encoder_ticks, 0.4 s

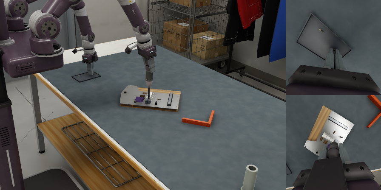R joints 6 41 23 84 -2 17 2, 549 -243 197, 25 -4 -97, -10 -99 1, 36. L joints 8 66 27 71 10 15 -75, 474 237 20, 2 -5 -100, 84 55 -1, 7. Torso joints 808. Base. Camera -430 -1482 845, 54 71 -45, 80 -59 2
2117,2520,2309,3007,2024,2237,2072,36,2142,2798,2350,2857,2164,2223,1196,7,808,0,0,2048

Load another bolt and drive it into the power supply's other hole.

2117,2525,2311,3005,2032,2230,2064,26,2132,2767,2347,2878,2156,2237,1216,12,807,0,0,2048
